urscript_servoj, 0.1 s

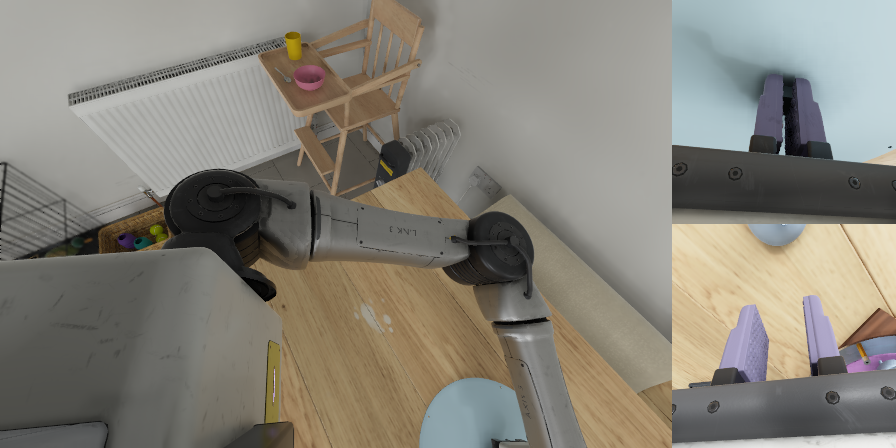R joints -6 112 -34 89 103 -51 88, 325 -727 121, -2 -21 -98, -100 10 0, 30. L joints 77 1 -102 86 -103 77 -97, 444 -105 15, 0 0 -100, -9 -100 0, 7. Torso joints 500. Base. Camera 165 66 632, 4 49 -87, 100 -8 0
servoj([-0.1103, 1.9484, -0.6018, 1.5517, 1.8038, -0.8926, 1.5444]) # right
rq_move(173) # right
servoj([1.3380, 0.0150, -1.7755, 1.5067, -1.7983, 1.3508, -1.6953]) # left
rq_move(236) # left
set_torso([0.500])
set_base([0.000, 0.000, 0.0000])

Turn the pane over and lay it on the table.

servoj([-0.1095, 1.9489, -0.6028, 1.5520, 1.8043, -0.8925, 1.5439]) # right
servoj([1.3355, 0.0144, -1.7777, 1.5045, -1.8003, 1.3485, -1.6959]) # left
rq_move(195) # left
